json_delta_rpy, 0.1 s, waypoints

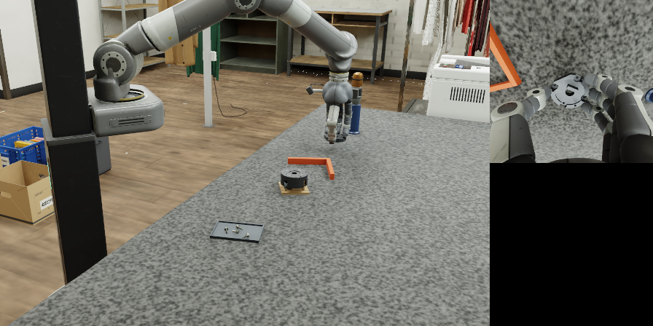R 733 -98 827, 1 1 -100, 69 72 2, 69, tips 0 -50 176, 30 30 178, 0 43 178, -30 32 178. Base. Camera -204 -1452 1339, 38 85 -36, 91 -41 0

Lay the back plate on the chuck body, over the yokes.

{"arm": {"position": {"x": -73.3, "y": -65.8, "z": 20.0}, "rotation": {"roll": -0.1, "pitch": 0.0, "yaw": -11.2}, "grip": 0.36, "thumb": {"thumb_x": 0.0, "thumb_y": 12.6, "thumb_z": -1.1}, "index": {"index_x": 0.0, "index_y": -6.3, "index_z": -1.2}, "middle": {"middle_x": 0.0, "middle_y": -6.6, "middle_z": -1.0}, "ring": {"ring_x": 0.0, "ring_y": -8.6, "ring_z": -2.0}}}
